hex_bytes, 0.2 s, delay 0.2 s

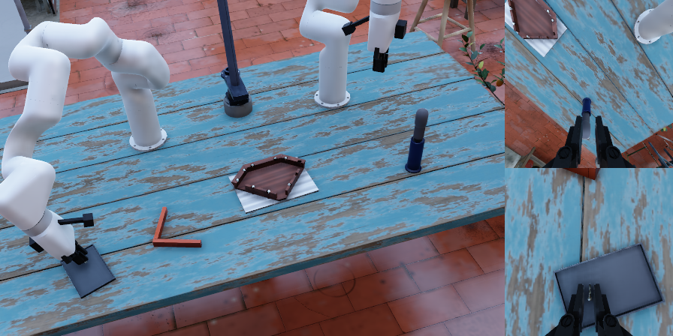R -538 1071 895, 33 94 11, 30 1 -95, 13. L 289 775 1269, 0 100 0, 43 0 90, 17. Camera 1113, -5 67 74, 100 7 0

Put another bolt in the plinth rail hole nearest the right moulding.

7D77F97EF7F699C812D9D800800800800800800CE1
